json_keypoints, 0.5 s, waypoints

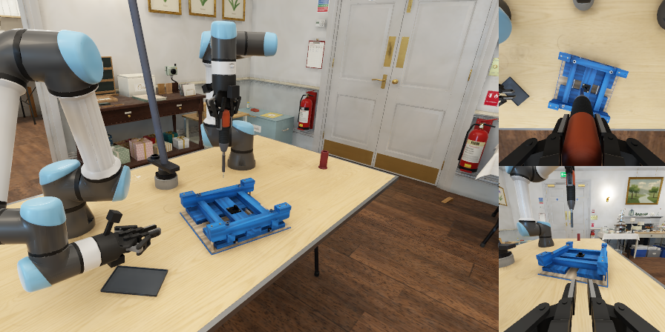R 424 -326 115, 0 100 -9, 100 0 0, 16. L 378 -4 369, 3 -1 -100, 0 100 -1, 36. Camera 1106 -685 624, -62 69 -38, 73 68 4
{"right": {"points": [424.6, -445.4, 126.1, 406.0, -326.0, 115.0, 442.0, -325.8, 114.8]}, "left": {"points": [374.3, -3.3, 488.7, 377.6, 23.7, 368.5, 377.6, -32.5, 369.0]}}

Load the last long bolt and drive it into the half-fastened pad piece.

{"right": {"points": [424.9, -445.5, 126.5, 406.3, -326.1, 115.4, 442.3, -325.9, 115.2]}, "left": {"points": [340.4, 162.5, 452.1, 343.6, 172.8, 332.1, 343.6, 151.9, 332.1]}}
